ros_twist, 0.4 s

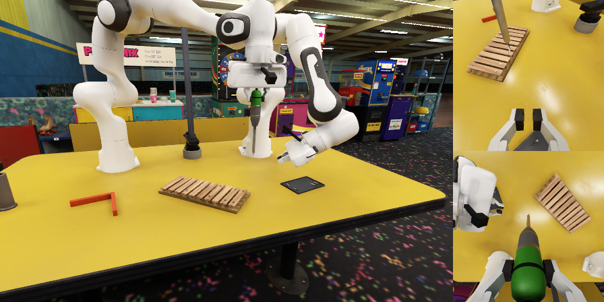R 443 157 343, -2 0 -100, 1 -100 0, 36. L 458 265 117, -36 -77 -53, -90 43 0, 11. Camera 1155 -175 401, -91 29 -30, 30 95 1

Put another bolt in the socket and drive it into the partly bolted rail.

right_twist: {linear: {x: -0.063, y: -0.161, z: -0.066}, angular: {x: 0.00, y: 0.00, z: 0.00}}
right_gripper: {position: 0.000}
left_twist: {linear: {x: 0.008, y: 0.022, z: -0.027}, angular: {x: 0.66, y: -0.48, z: -0.77}}
left_gripper: {position: 0.011}
